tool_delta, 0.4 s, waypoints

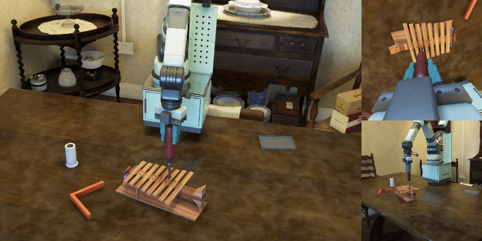R -5 838 1283, -1 100 -2, -90 1 44, 32. Camera 1072, 2 51 86, 100 -4 0

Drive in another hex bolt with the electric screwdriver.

R500500499500500500468
